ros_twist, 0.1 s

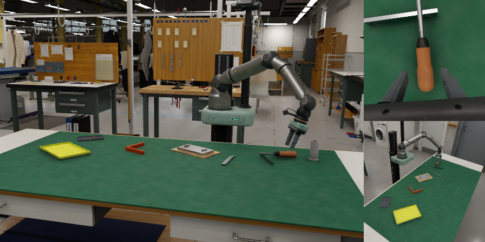R 471 418 69, 11 -33 -94, -95 -31 -1, 55. Base. Camera 2296 301 532, -95 -23 -20, -24 97 1

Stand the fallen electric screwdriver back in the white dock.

twist: {linear: {x: 0.000, y: 0.002, z: -0.017}, angular: {x: 0.00, y: 0.00, z: 0.00}}
gripper: {position: 0.055}
cmd_vel: {linear: {x: 0.000, y: 0.000}, angular: {z: 0.00}}
